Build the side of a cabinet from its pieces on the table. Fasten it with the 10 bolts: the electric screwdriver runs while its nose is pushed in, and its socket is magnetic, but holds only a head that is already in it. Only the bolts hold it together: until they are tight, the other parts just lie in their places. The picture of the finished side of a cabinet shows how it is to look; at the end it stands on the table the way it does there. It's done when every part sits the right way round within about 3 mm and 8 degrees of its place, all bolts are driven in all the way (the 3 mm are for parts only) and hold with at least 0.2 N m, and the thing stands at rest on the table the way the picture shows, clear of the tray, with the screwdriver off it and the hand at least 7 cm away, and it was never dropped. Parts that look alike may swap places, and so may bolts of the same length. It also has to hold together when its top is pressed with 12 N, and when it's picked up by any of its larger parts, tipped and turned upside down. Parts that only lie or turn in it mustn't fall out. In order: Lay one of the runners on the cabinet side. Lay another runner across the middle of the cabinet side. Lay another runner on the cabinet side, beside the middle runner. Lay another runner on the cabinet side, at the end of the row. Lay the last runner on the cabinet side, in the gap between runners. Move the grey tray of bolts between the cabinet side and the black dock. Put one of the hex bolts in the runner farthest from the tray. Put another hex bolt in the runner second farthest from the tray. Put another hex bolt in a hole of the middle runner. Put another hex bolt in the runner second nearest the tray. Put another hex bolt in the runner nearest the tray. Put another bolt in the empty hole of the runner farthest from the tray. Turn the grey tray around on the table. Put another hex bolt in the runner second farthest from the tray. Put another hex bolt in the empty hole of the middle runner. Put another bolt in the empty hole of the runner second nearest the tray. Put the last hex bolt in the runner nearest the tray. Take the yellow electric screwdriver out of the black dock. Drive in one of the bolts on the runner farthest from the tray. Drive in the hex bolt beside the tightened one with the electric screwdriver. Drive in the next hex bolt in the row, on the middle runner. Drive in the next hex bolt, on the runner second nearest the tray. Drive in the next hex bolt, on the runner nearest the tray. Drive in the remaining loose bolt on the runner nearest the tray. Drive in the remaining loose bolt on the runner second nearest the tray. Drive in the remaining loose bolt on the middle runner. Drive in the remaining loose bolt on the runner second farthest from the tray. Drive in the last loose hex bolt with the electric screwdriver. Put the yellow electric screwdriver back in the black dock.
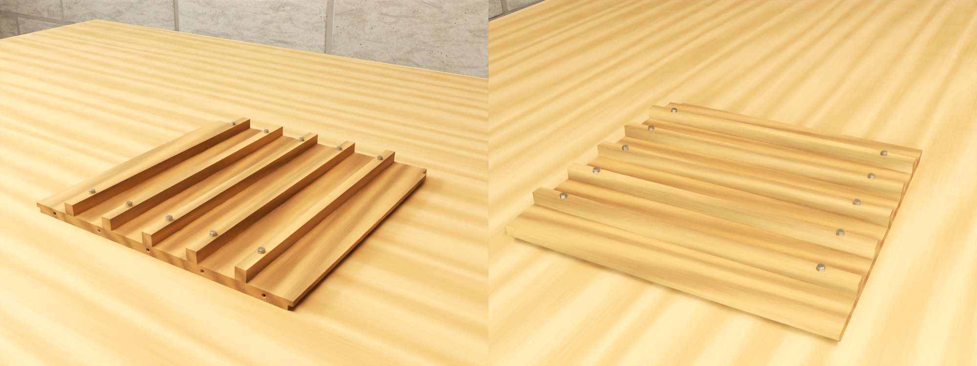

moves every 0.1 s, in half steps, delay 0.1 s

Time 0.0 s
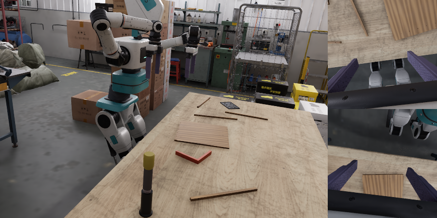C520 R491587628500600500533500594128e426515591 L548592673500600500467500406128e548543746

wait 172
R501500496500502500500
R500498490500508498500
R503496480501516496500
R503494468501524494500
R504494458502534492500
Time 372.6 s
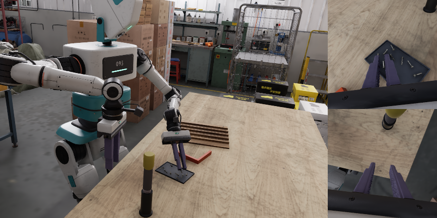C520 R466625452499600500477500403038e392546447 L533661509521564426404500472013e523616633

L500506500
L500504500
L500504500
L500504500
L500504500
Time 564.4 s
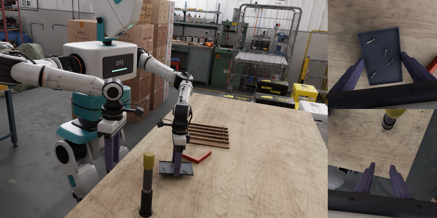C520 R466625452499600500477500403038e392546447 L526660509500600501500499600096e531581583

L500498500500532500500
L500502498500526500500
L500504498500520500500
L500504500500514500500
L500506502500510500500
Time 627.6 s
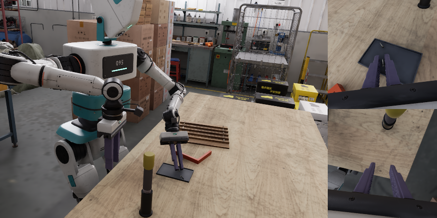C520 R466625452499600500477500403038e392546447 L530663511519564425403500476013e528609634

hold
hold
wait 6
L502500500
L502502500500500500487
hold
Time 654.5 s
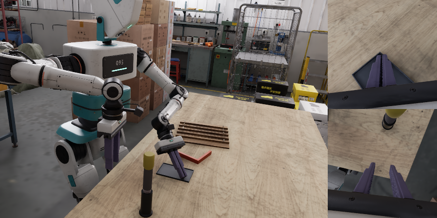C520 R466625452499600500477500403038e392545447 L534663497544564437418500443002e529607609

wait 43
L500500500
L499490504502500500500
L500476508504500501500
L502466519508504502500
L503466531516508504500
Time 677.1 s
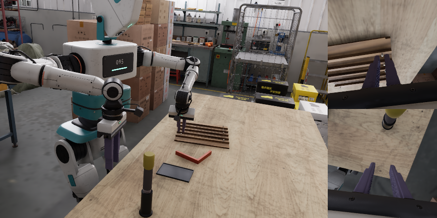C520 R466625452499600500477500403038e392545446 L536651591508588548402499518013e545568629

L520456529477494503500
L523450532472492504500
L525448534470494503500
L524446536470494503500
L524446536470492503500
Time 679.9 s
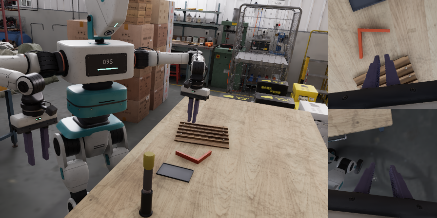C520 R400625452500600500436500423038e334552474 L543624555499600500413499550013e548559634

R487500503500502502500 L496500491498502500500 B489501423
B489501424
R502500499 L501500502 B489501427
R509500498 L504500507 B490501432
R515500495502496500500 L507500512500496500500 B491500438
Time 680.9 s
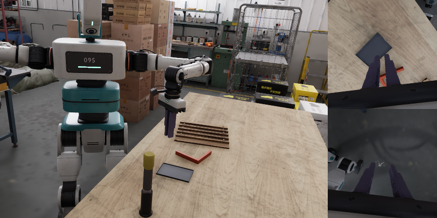C520 R342625481500600500410500457038e290550533 L515624515500600500442500581013e553559580

R538500476500492500500 L527500533500492500500 B498500494
R536498479500492500500 L524500530500492500500 B494500499
R526498485500492500500 L515500522500492500500 B487500501
R514500493 L509500514 B479500501
R504500499 L504498509 B470500500
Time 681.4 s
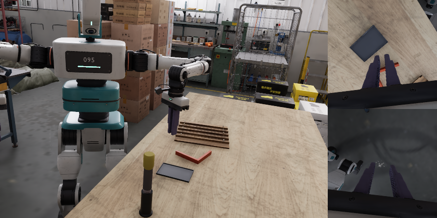C520 R348625481499600501412500452038e294546531 L519625524500600500437500578013e553560590

B463500499
R500498502 B456500499
B450500500
B445500500
B440500500
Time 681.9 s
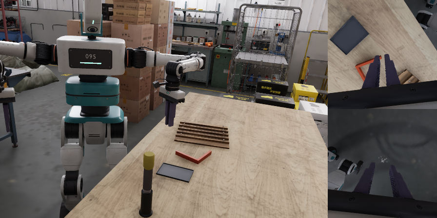C520 R345625504500600501412500452038e291546551 L516624548500600500437500578013e550560612

B436500500
B433500500
B432500500
B431500500
B431500500
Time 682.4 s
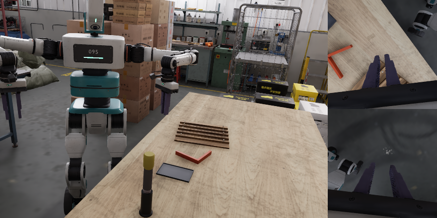C520 R339625540500600500412500452038e286546586 L510624584500600500437500578013e545560647

B431500500
B433500500
B436501499
B440501499
B445500500
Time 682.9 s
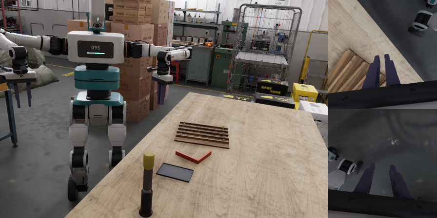C520 R334625576500600500412500452038e280546624 L505624620500600500437500578013e539560684

B450499500
B456500500
B463500500
B471500500
B479500500
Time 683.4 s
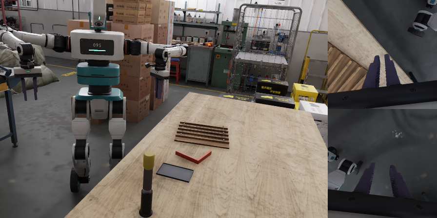C520 R330625601500600500412500452038e276546650 L501624645500600500437500578013e535560710

B486500500
hold
R503500497 L500500500 B501500504
R510502492500498500500 L505502505500498500500 B507500512
R519502488500494500500 L513502515500494500500 B511500521
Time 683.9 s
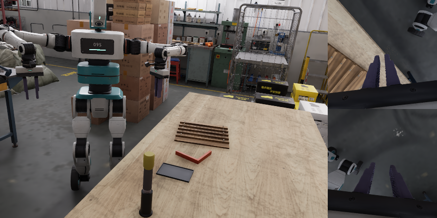C520 R331625604500600500413500451038e276546655 L501624650500600500437500577013e534560717

R528500486500492500500 L517500524500492500500 B515501530
R532498485500492500500 L516500528502492500500 B520501538
R532500485500494500500 L516502528502494500500 B524501546
R530502486500494500500e529486480 L514502528500494500500 B528501554
R529500488500492500500 L512500529500492500500 B531502561
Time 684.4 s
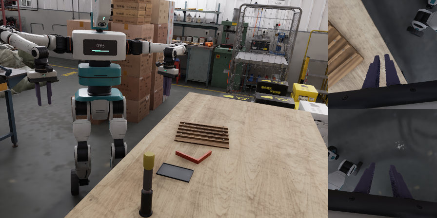C520 R358625583500600500425500434038e293544626 L516624663500600500422500563013e535560733

R528498492500492500500 L508500527500492502500 B534502566
R526500494500494500500 L505500522 B537502570
R521500497 L504500519502496500500 B539503574
R519500498498496500500 L504500517502496500500 B540503578
R516500500 L503502515500496500500 B541503580
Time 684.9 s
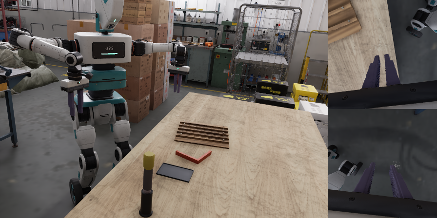C520 R409625559499600501449500414038e333542582 L533624684499600500406500535013e528562757

R510500500500498500500 L499500512 B542503580
R506500501 L499500506 B542503580
B541503579
R500498500 B539503577
R494498499 L501500496 B538503573
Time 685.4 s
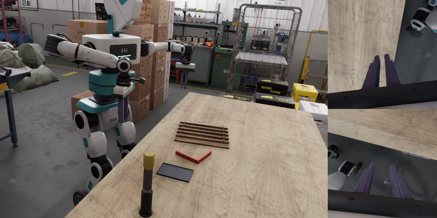C520 R467625550499600500479500402038e388542548 L544624708500600499400500503013e516562776

R488500497498502500500 L504500491500502500500 B536502569
R485500493 L505500487500504500500 B533502564
R483500492500504500500 L506500485502504500500 B530502558
R481500492500506498500 L508500483500504500500 B526501551
R478500489500506498500 L513500478500506500500 B522501543
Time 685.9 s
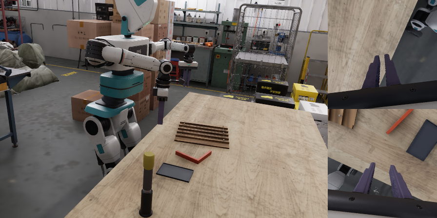C520 R509625553499600499502499400038e435542533 L550624724500600500402500481013e507562785

R473500485500506500500 L512498476500506500500 B519501535
R473500484500506500500 L512498474500506500500 B514500527
R473500482500508500500 L516500473500508500500 B509500519
R470498481500508500500 L515500471500508498500 B505500509
R470498481500508500500 L515500471500508498500
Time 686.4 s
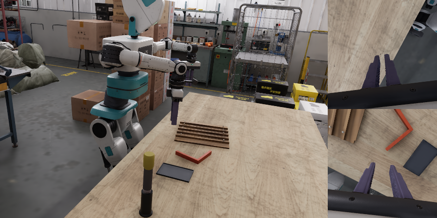C520 R522625554500600500506500400038e452544528 L554624727499600500403499476013e508561786

R473500484500506500500 L514500475500506500500e528490486
R482500488500504500500 L508500483500504500500
R493500494 L504500493
R496502499
hold
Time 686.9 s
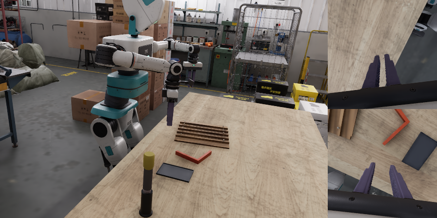C520 R516625550500600500502500400038e446545526 L557624722500600500402500481013e514560783

L500500498
hold
hold
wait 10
R497500493499502498532
R496498483497508495500
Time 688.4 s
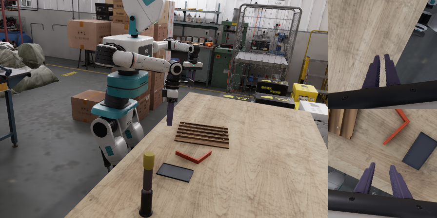C520 R516625550500600500502500400038e446545526 L558624721500600500402500481013e514560783

R493498468494514492500
R490498455490520490500
R486498445487526485500
R486496437486528482500
R485494433486530482500
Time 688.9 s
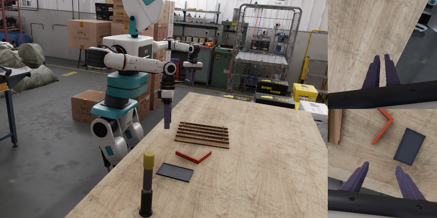C520 R514624540508599492486493401070e437549525 L558624721500600500402500481013e514560783

R485496433485530484500
R483496432485530484500
R483494432486530482500
R480494434486530482500
R481494432483530484500
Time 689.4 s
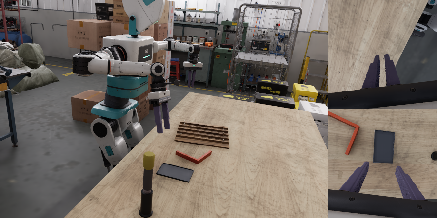C520 R510623523519595476460485410070e422556525 L558624721500600500402500481013e514560783

R481494430483530484500
R481492432486530482500
R482492434486530482500
R482492434486530482500
R482494434483530484500
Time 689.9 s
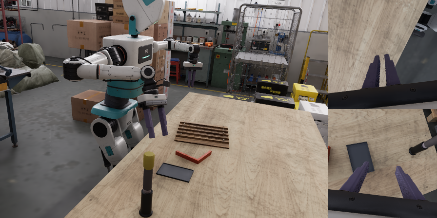C520 R505621503525586456431483430070e413562528 L558624721500600500402500481013e514560783

R481494432483530484500
R479496431486530482500
R477496431486530482500
R476494435486528482500
R478492435486528482500
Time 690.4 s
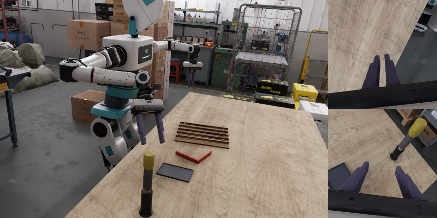C520 R499620484522575437412488455070e409564529 L558624721500600500402500481013e514560783

R480494434485528484500
R485502433487526487500
R491512434490520490500
R496524436492514492500
R501528443495508495500
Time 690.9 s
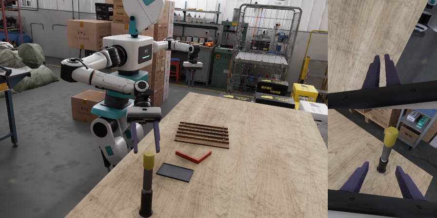C520 R495620465515564424402497478070e411563528 L558624721500600500402500481013e514560783

R504528456
R504520474
R502508490
hold
hold
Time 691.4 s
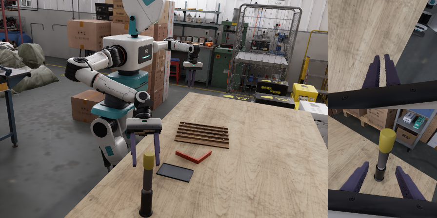C520 R495625455514562423402499482070e416562527 L558624721500600500402500481013e514560783

hold
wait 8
R501504496500500500476
R503512486
R504522472
R507532459
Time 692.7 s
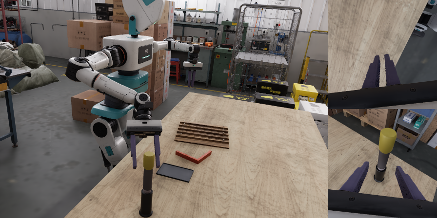C520 R496627453514562423402499482070e417561526 L558624721500600500402500481013e514560783

R509536453
R509536453
R508534457
R506528464
R506520475
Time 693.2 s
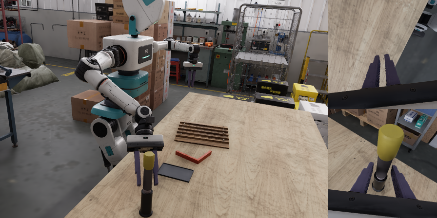C520 R498637441514562423402499482046e428561524 L558624721500600500402500481013e514560783

R506514483
R503510488
R501506494
R500502498
hold
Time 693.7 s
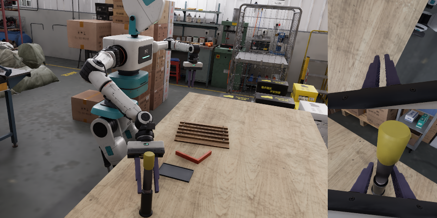C520 R499640437514562423402499482046e433561524 L558624721500600500402500481013e514560783

R500500500500500500460
R500500500500500500460
R500500500500500500460
hold
R500500500500500500466
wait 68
R502494500 L500500498500498500487
